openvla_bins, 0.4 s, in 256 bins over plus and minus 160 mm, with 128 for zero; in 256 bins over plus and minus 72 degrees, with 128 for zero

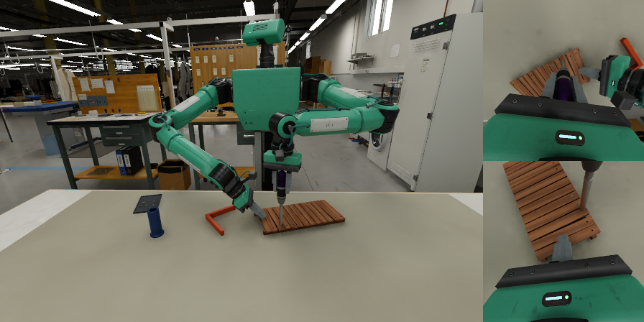R 76 198 862, 70 69 18, -9 33 -94, 0. L 131 90 766, 3 94 34, -91 -11 41, 29. Base. Camera 515, -4 -94 -33

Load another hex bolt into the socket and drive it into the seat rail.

128 128 128 128 128 128 3 127 129 129 128 128 128 1 128 128 128
